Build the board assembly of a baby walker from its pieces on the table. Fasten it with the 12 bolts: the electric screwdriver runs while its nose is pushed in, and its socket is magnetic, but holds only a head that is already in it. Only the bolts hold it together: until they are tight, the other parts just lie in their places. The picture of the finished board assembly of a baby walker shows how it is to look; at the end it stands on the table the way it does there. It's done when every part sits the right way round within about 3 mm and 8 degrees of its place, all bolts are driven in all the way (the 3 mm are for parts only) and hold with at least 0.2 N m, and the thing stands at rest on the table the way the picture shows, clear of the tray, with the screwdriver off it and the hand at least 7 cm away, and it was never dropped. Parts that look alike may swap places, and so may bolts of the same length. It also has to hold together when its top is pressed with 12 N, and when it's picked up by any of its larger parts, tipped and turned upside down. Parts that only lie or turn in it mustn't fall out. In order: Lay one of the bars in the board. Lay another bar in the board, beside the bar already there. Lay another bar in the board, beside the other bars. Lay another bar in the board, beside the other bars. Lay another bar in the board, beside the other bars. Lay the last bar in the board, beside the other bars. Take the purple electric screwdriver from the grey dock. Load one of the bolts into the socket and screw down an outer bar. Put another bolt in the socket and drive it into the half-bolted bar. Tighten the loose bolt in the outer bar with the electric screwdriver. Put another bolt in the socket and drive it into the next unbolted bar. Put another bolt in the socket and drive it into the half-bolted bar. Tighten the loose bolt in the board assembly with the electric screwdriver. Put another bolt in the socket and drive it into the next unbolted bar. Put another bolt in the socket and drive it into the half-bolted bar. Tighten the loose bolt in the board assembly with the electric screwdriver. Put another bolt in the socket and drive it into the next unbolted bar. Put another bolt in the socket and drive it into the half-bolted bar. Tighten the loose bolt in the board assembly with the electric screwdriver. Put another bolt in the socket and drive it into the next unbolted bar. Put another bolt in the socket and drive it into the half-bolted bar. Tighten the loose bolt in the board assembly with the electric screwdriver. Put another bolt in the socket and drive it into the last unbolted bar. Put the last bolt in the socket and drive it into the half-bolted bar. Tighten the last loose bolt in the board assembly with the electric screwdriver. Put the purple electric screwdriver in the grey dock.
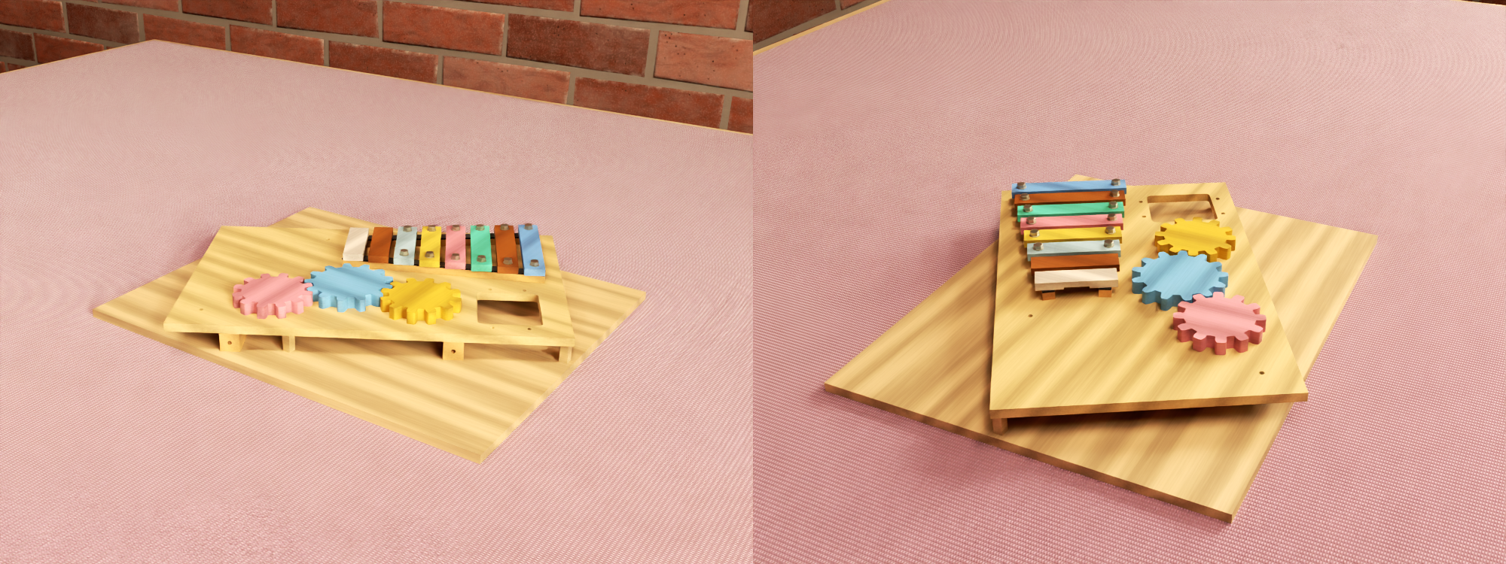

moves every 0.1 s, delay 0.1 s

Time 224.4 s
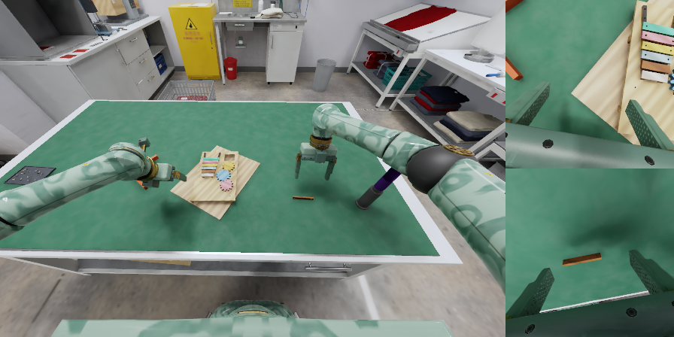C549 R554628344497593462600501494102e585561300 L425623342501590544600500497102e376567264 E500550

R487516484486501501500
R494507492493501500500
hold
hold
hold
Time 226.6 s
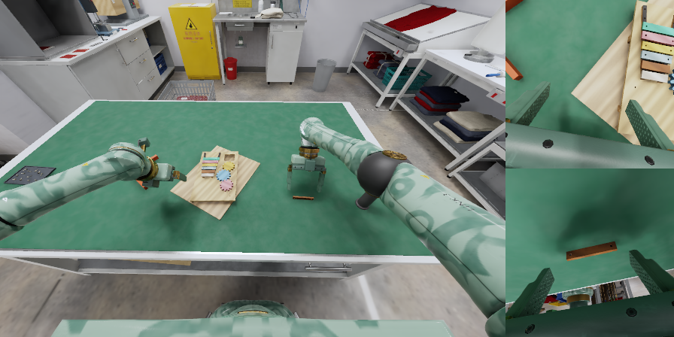C549 R549636336495582443600500492102e567567301 L425623342501590544600500497102e377567264 E500550

R502513493
R501511493
R500510495
R500509496
R500505498
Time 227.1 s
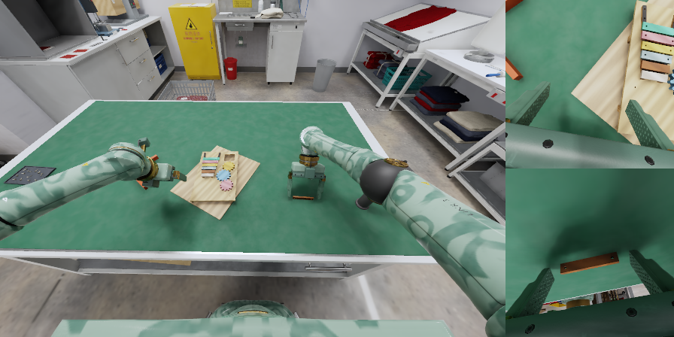C549 R550643333495582442600500491102e568570300 L425623342501590544600500497102e376567264 E500550

hold
hold
R500499500501500500460
R500499500501500500460
R500499500500500500460
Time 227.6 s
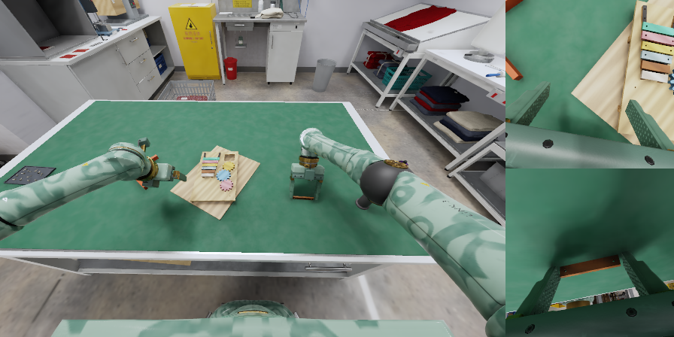C549 R550643333495582443600500491077e569570299 L425623342501590544600500497102e376567264 E500550

R500500499500500500490
R500500499500500500490
R501499499500500500490
hold
R500500500
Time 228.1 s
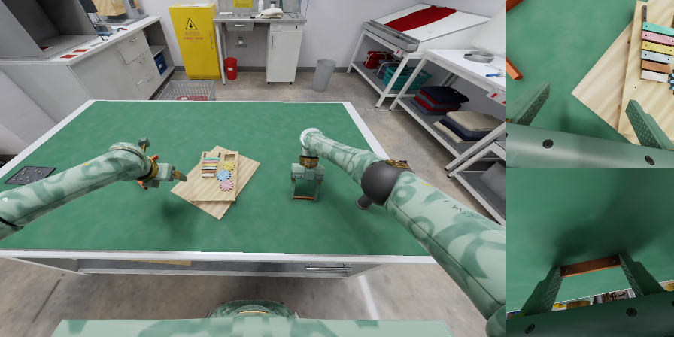C549 R550643333495582443600500491077e570570299 L425623342501590544600500497102e376567264 E500550

hold
hold
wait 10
R500497500
R500488500
R501478500
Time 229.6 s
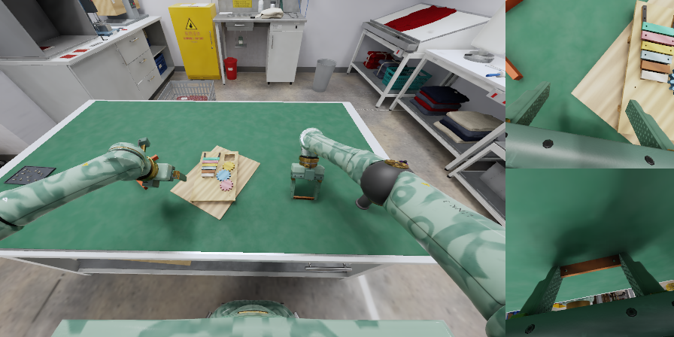C549 R550643333495582443600500491077e569570299 L425623342501590544600500497102e376567264 E500550

R500469499e522483503
R499466498
R499471499
R500480501
R500489501
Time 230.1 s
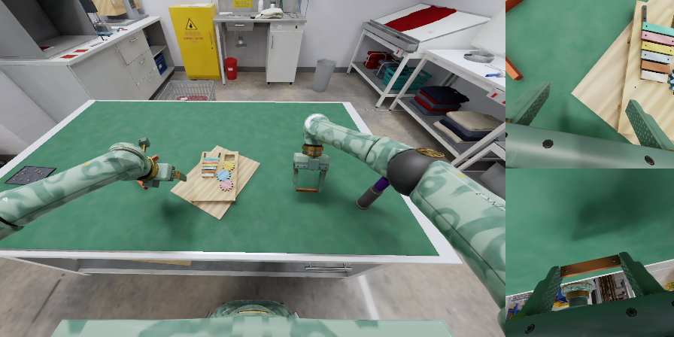C549 R549628333495582444600500491077e580562300 L425624342501590544600500497102e376567264 E500550

hold
hold
hold
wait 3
B500501500
B500507500
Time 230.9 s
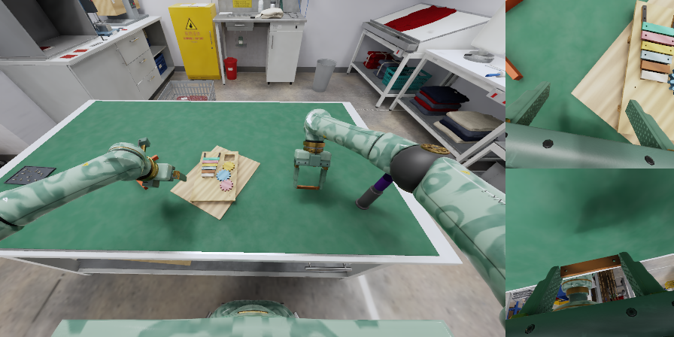C549 R549625333495582443600500491077e580561301 L425623342501590544600500497102e376567264 E500550

B500518500
B500529500
B500539500
B500546500
B500550500
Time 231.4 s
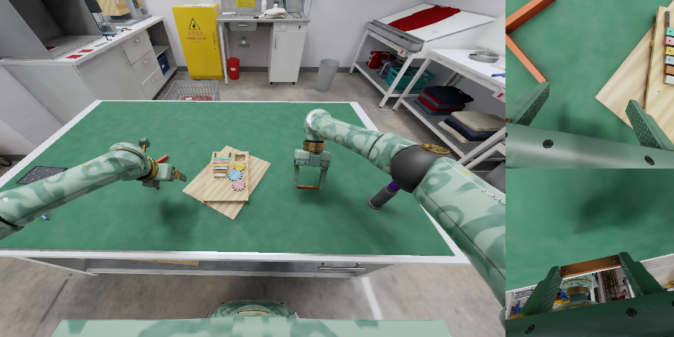C549 R549625333495582443600500491077e580561301 L425623342501590544600501497102e376567264 E500550

B500550500
B500548500
B500543500
B500535500
B499525500
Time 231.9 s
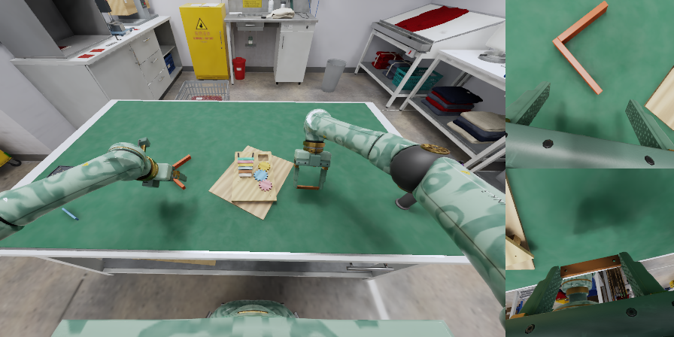C549 R550625333495582443600500491077e581561301 L425624342501590544600500497102e377567264 E500550

B499514500
hold
hold
hold
hold
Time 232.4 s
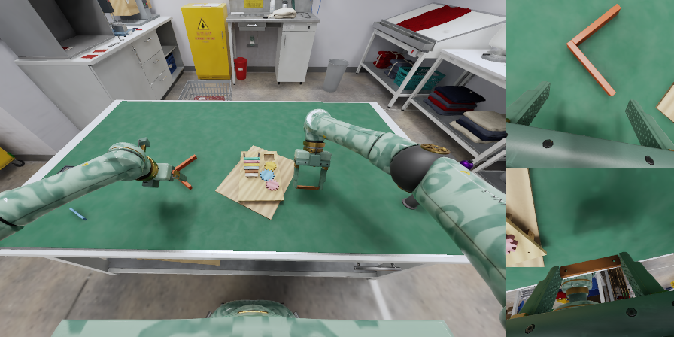C549 R549625333495582443600500491077e580561301 L425624342501590544600500497102e376567264 E500550

hold
hold
hold
hold
hold
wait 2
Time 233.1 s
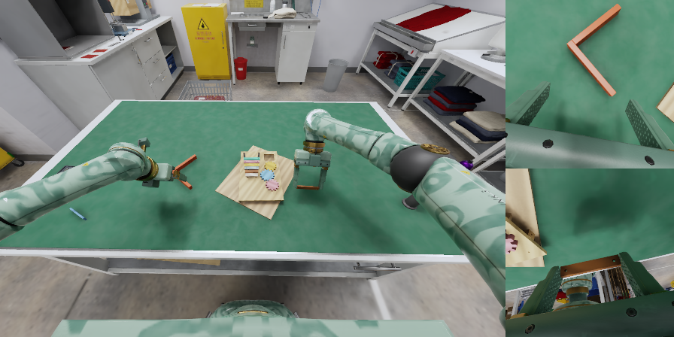C549 R549625333495582443600500491077e580561301 L425624342501590544600500497102e376567264 E500550

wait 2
R496499503504500500500
R488498511511499499500
R479497520519499498500
R471496529527498498500
R467497536532498498500
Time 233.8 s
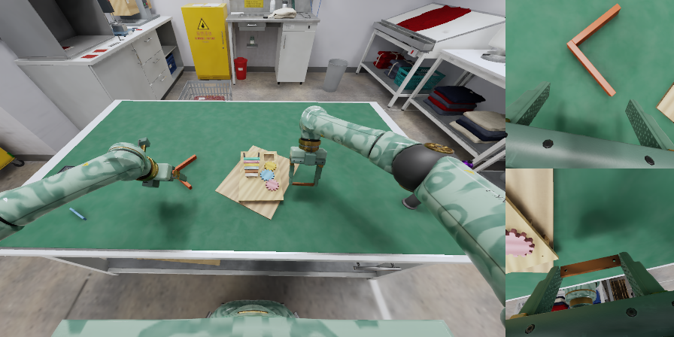C549 R543625340498592461600500493077e581560301 L425624342501590544600500497102e376567264 E500550

R466499539533498499500
R464500540534498499500
R462499539534498499500
R462499538534498499500
R463501538534498500500
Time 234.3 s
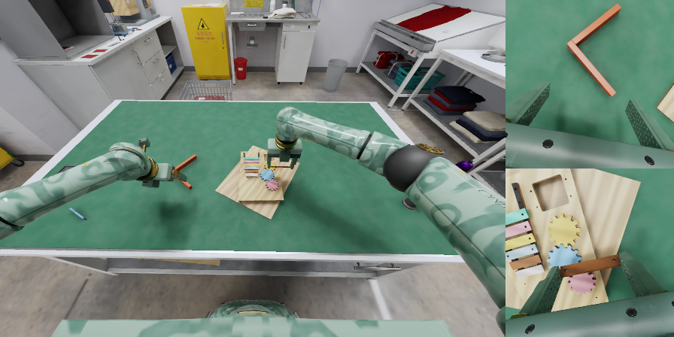C549 R523624361501598521600500496077e575563302 L425624342501590544600500497102e377567264 E500550

R464501537534497500500
R464500535534497500500e475511499
R465502531533498501500
R467505527529498501500
R475510519521498500500
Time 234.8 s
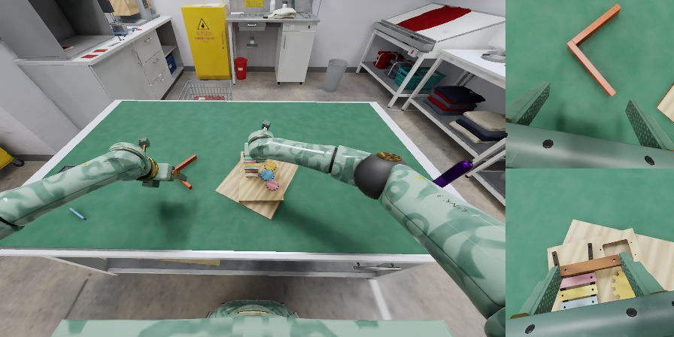C549 R506625379500572569600500500077e563568301 L425624342501590544600500497102e377567264 E500550

R487516509511499500500
R496516502504499500500
R500508500
hold
hold
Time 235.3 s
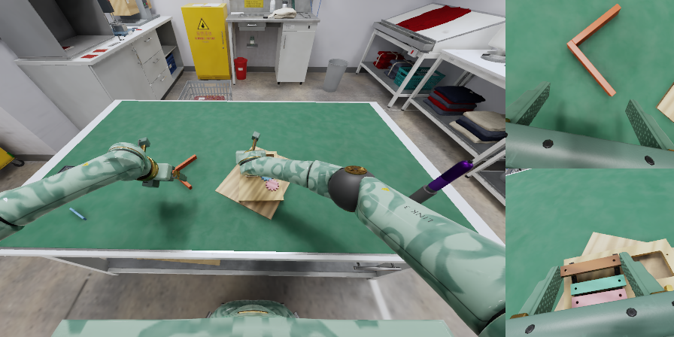C549 R498631384498557582600500502077e553573298 L425623342501590544600500497102e376567264 E500550

hold
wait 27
R501503499
R502509498499501500500
R503512498
R501510498500501500500
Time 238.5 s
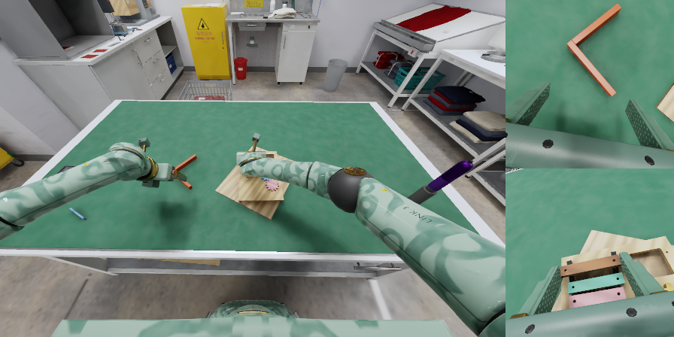C549 R499633384499558582600500501077e552574297 L425624342501590544600500497102e376567264 E500550

R499506498
R500502499
hold
hold
hold
hold
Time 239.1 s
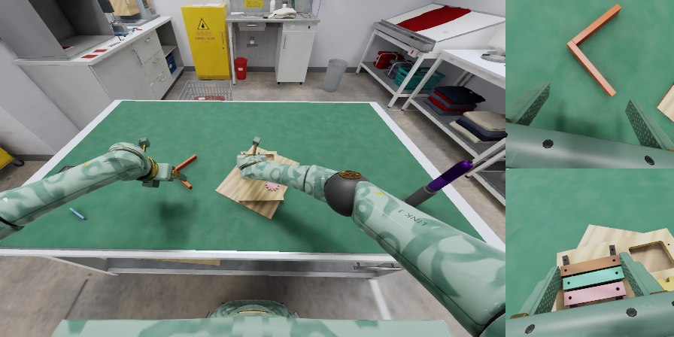C549 R499636384499558582600501501077e551576296 L425624342501590544600500497102e377567264 E500550

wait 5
R501500499499500499514
R501500499499500499509
R500500500500500500500
hold
hold
hold
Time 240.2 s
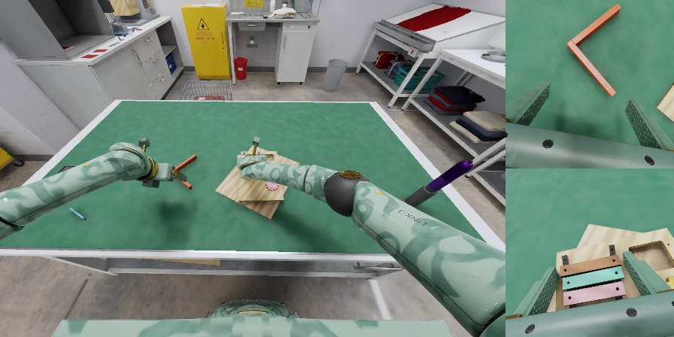C549 R499636384499558582600500501086e550576296 L425624342501590544600500497102e377567264 E500550

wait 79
R500493498
R500485497
R501478497
R502474497
R501474497
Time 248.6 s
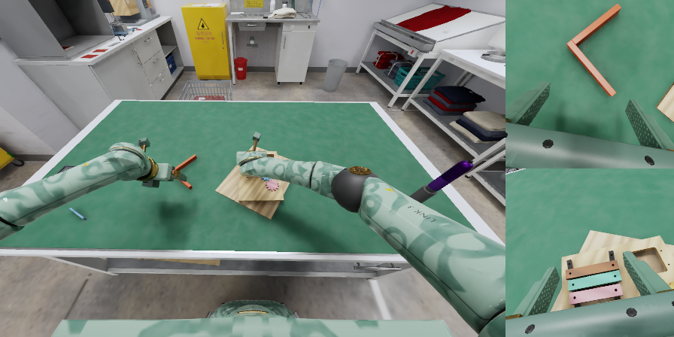C549 R499629383499558581600500501086e555574298 L425624342501590544600500497102e377567264 E500550

R500479497
R499487499
R499495500
hold
hold
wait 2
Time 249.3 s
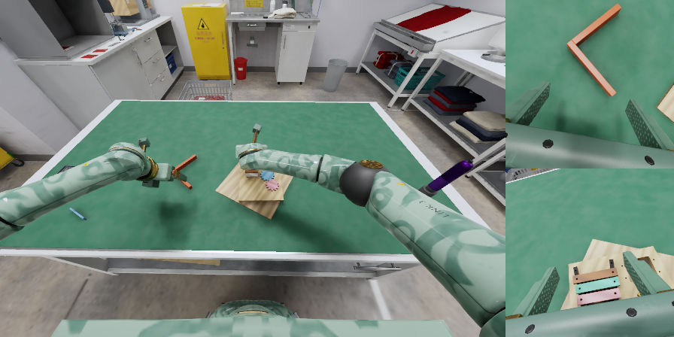C549 R499622382499558581600500501086e559571300 L425624342501590544600500497102e377567264 E500550

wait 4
B500502500
B500505500
B500510500
R500499499 B500516500
B500521500
B500526500
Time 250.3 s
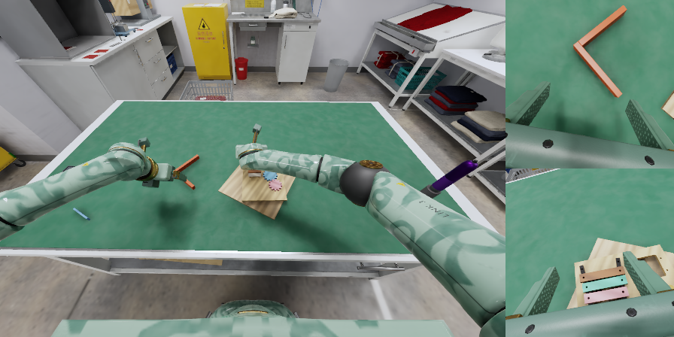C549 R499622382499558581600500501086e557571300 L425623342501590544600500497102e375567264 E500550

B500531500
B500534500
B500538500
B500543500
B499547500
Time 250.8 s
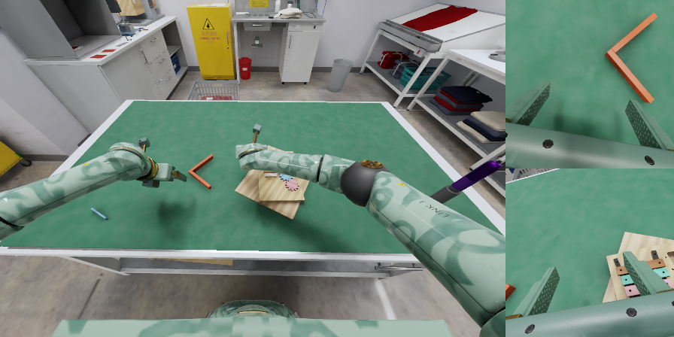C549 R499622382499558581600500501086e556571300 L425623342501590544600501497102e373567264 E500550

B499550500
B500552500
B500554500
B500556500
B500557500
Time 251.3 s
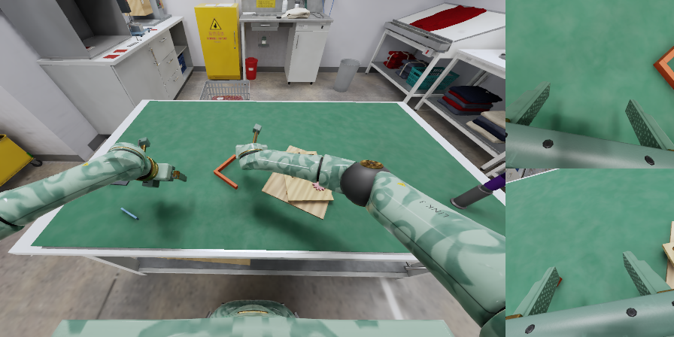C549 R499622382499558581600500501086e558571299 L425623342501590544600501497102e376567264 E500550

B500558500
B500558500
B499558500
B499557500
B500557500
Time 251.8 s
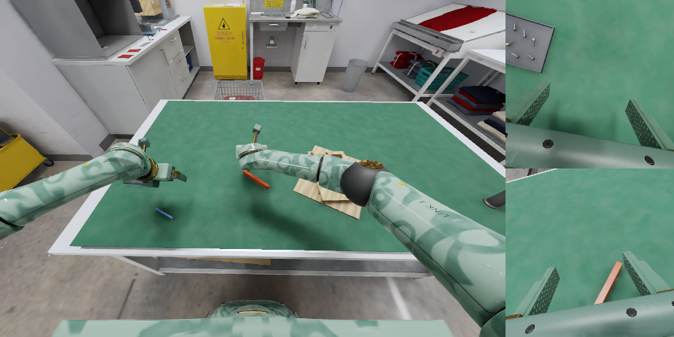C549 R499622382499558581600500501086e559571299 L425624342501590544600500497102e377567263 E500550

B500555500
B500552500
B500550500
B500547500
B500543500
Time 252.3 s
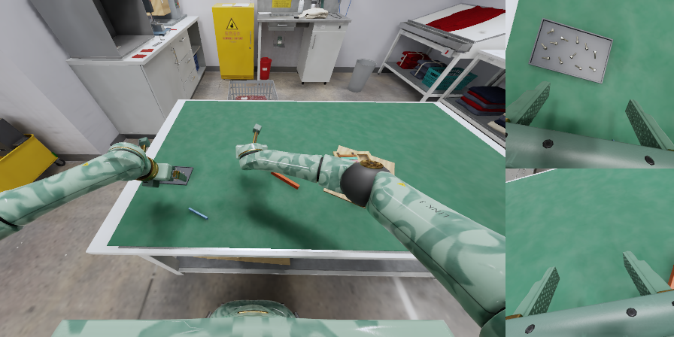C549 R499622382499558581600500501086e556571300 L425623342501590544600500497102e374567264 E500550

B500539501
B499536501
B499531500
B500526500
B500522500
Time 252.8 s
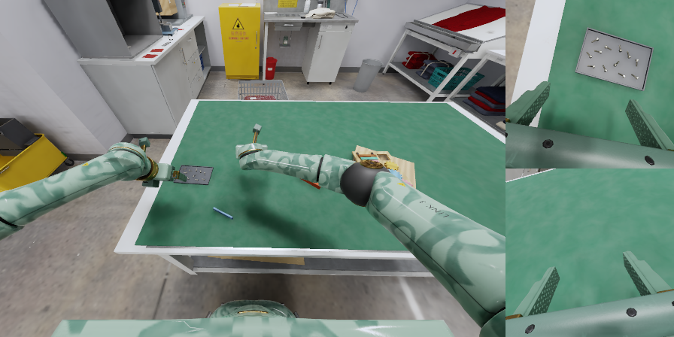C549 R500622382500558581600500501086e559571300 L425624342501590544600500497102e377567264 E500550

B500517500
B500511500
B500506500
hold
hold
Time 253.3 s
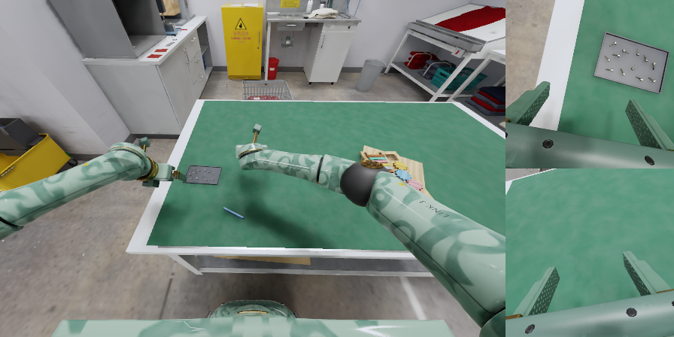C549 R500622382500558581600500501086e559571300 L425624342501590544600500497102e377567264 E500550

hold
hold
hold
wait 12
R502499497498500500500
R508498486492502500500
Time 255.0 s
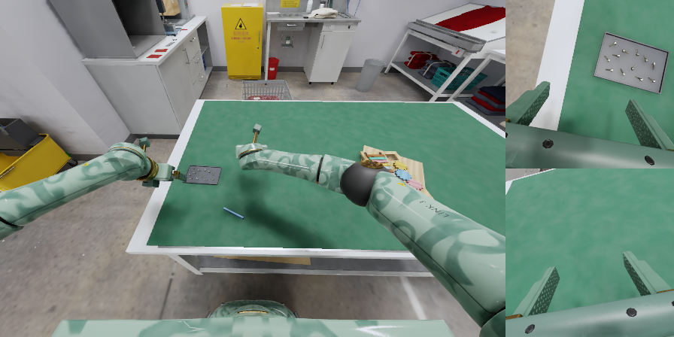C549 R499622382499558581600500501086e559571300 L425624342501590544600500497102e377567264 E500550

R514498474486505501505
R518498462478508502500
R519499453473509502508
R512503447470509503500
R503507444469510504507e503498501
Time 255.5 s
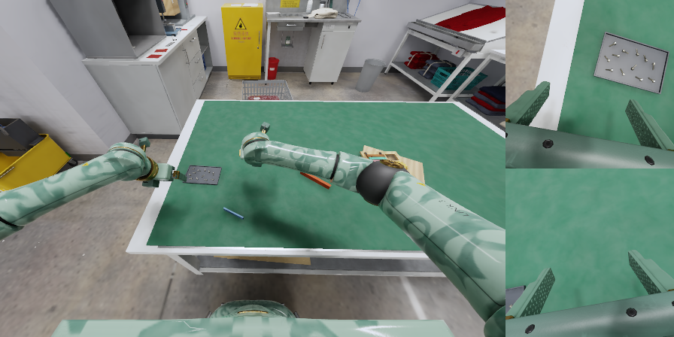C549 R507621366505580560600501491100e568570299 L425624342501590544600500497102e376567264 E500550

R493509443468510505500
R485510444469510506500
R477512445471509507500
R471514448472508507500
R466515453475508507500
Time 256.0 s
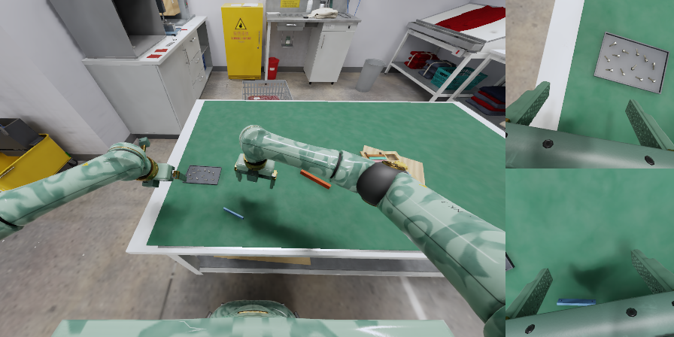C549 R500627333499600503596501471107e564572299 L425623342501590544600500497102e376567264 E500550

R463515457477508507500
R464516461480507508500
R466515466483506508500
R472511473486504506500
R480507482490503504500
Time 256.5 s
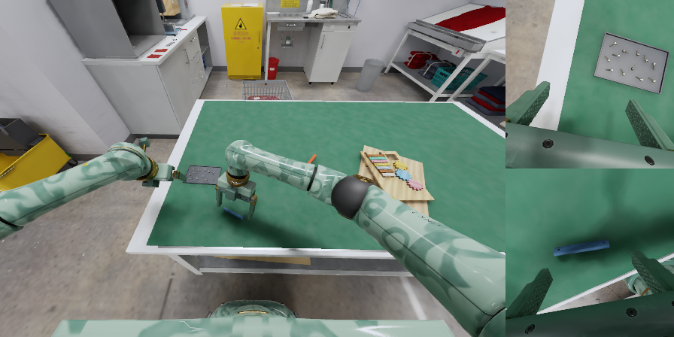C549 R481635312484593466591500459107e551580294 L425623342501590544600500497102e376567264 E500550

R490503490
R498500497499501501500
hold
hold
hold
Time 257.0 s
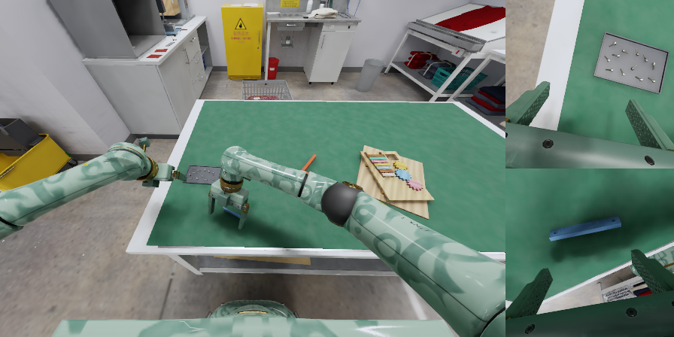C549 R478637308481590460590500457107e550581293 L425623342501590544600500497102e377567264 E500550

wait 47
R502499500 L502499499
R512496499 L511499495502503500500
R525493499 L522500490504505500500
R539491500 L533501483506507499500
R549491502 L541502478507509499503
